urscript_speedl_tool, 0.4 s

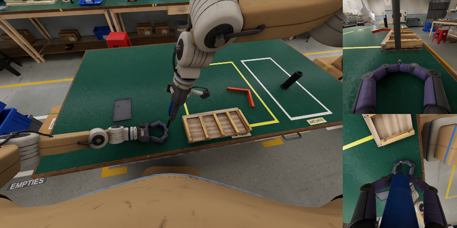R 6 366 244, -19 98 -2, -17 -5 -98, 24, tips 0 -20 146, 0 21 147. L -16 523 237, 97 19 17, 17 -1 -99, 0, tips 0 7 129, 0 -6 130. Base. Head 0 57. Camera 531, 0 84 54, 100 0 0

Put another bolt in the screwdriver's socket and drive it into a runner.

speedl(in_tool([0.006, 0.002, 0.010, 0.00, 0.00, 0.00]), a=5) # right
rq_move(236) # right
set_thumb([0.000, 0.000, 0.000]) # right
set_index([0.000, 0.000, 0.000]) # right
speedl(in_tool([0.000, 0.000, 0.000, 0.00, 0.00, 0.00]), a=5) # left
rq_move(254) # left
set_thumb([0.000, 0.000, 0.000]) # left
set_index([0.000, 0.000, 0.000]) # left
set_base([0.000, 0.000, 0.000])
set_head([0.00, 0.00])
